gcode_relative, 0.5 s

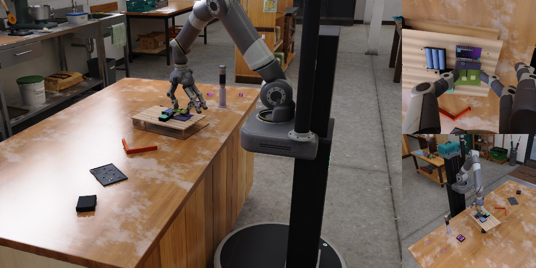R 529 -195 118, 0 0 -100, -99 15 0, 44, tips 0 -35 176, 30 105 171, 0 33 178, -30 105 171. Base. Camera -170 1495 751, 31 -87 -39, -94 -33 -2

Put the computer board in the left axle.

G91 G1 X2.0 Y-4.3 Z-21.7 A0.0 B-0.2 C-2.7 S29.3
